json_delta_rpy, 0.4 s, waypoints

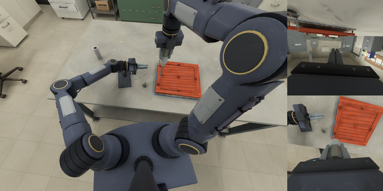R 444 -184 288, 0 0 -100, -2 -100 0, 34. L 560 -110 96, -2 -98 -18, 100 -2 0, 2. Base. Camera 35 -10 690, 45 -7 -89, -16 -99 0

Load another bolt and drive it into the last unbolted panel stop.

{"right": {"position": {"x": 79.2, "y": 47.7, "z": 11.5}, "grip": 0.01}, "left": {"position": {"x": -0.3, "y": 0.0, "z": -0.6}, "grip": 0.00}, "base": {"forward": -0.1, "left": 0.0, "turn_left": 0.0}}
